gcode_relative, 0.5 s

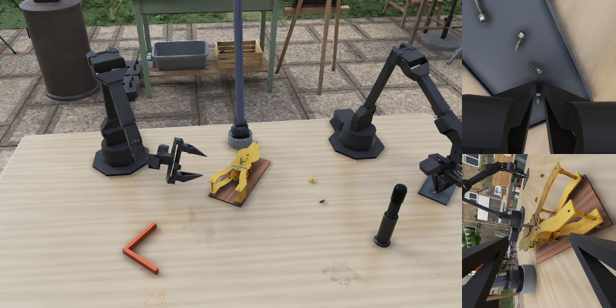R 269 -168 111, -6 95 -31, 36 -27 -89, 66. L 374 643 15, 0 -4 -100, 98 19 0, 6. Camera 1282 -183 918, -79 9 -60, 11 99 0

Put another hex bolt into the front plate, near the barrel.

T1 G91 G1 X2.6 Y4.1 Z7.5 A-0.1 B-1.9 C2.4 S65.6
T2 G91 G1 X-0.3 Y-0.3 Z7.3 A-0.2 B0.3 C0.0 S0.0
